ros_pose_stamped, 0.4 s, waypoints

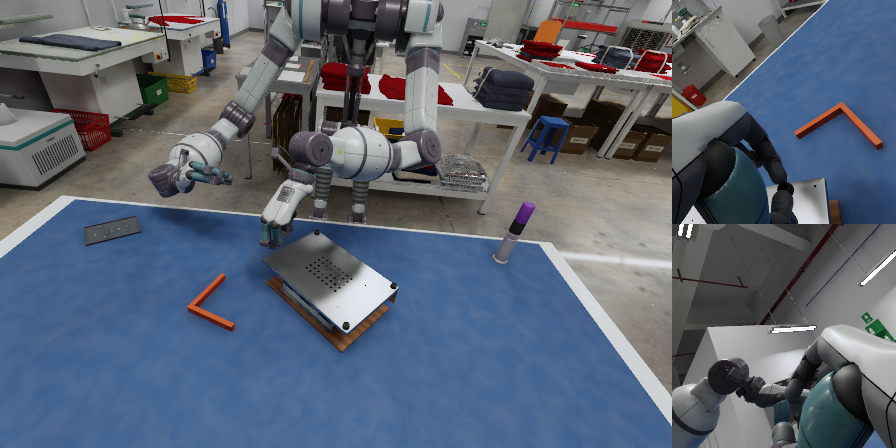R 578 -321 990, -2 100 -7, 76 6 64, 15, tips 24 33 134, 26 82 136, 9 55 93. L 733 -151 909, -2 0 -100, -94 33 2, 2, tips 24 -41 133, 27 -71 135, 9 -56 80. Base. Camera 1365 -19 1461, -80 1 -60, -6 99 10
right_pose: {position: {x: 0.5784, y: -0.3206, z: 0.9903}, orientation: {x: -0.302, y: -0.666, z: -0.616, w: 0.294}}
right_gripper: {position: 0.0147}
right_thumb: {thumb_x: 0.0243, thumb_y: 0.0334, thumb_z: 0.1338}
right_index: {index_x: 0.0256, index_y: 0.0824, index_z: 0.1356}
right_middle: {middle_x: 0.0088, middle_y: 0.0545, middle_z: 0.0926}
left_pose: {position: {x: 0.7330, y: -0.1514, z: 0.9095}, orientation: {x: 0.580, y: -0.815, z: -0.006, w: 0.006}}
left_gripper: {position: 0.0017}
left_thumb: {thumb_x: 0.0244, thumb_y: -0.0414, thumb_z: 0.1333}
left_index: {index_x: 0.0274, index_y: -0.0715, index_z: 0.1353}
left_middle: {middle_x: 0.0090, middle_y: -0.0555, middle_z: 0.0804}
base: {forward: 0.0000, left: 0.0000, turn_left: 0.000}

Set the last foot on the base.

right_pose: {position: {x: 0.5780, y: -0.3201, z: 0.9903}, orientation: {x: -0.301, y: -0.666, z: -0.616, w: 0.294}}
right_gripper: {position: 0.0151}
right_thumb: {thumb_x: 0.0244, thumb_y: 0.0335, thumb_z: 0.1338}
right_index: {index_x: 0.0259, index_y: 0.0827, index_z: 0.1355}
right_middle: {middle_x: 0.0088, middle_y: 0.0546, middle_z: 0.0927}
left_pose: {position: {x: 0.7430, y: -0.1746, z: 0.9097}, orientation: {x: 0.587, y: -0.810, z: 0.001, w: 0.001}}
left_gripper: {position: 0.0006}
left_thumb: {thumb_x: 0.0250, thumb_y: -0.0449, thumb_z: 0.1320}
left_index: {index_x: 0.0275, index_y: -0.0681, index_z: 0.1342}
left_middle: {middle_x: 0.0090, middle_y: -0.0547, middle_z: 0.0809}
base: {forward: 0.0001, left: -0.0001, turn_left: 0.000}
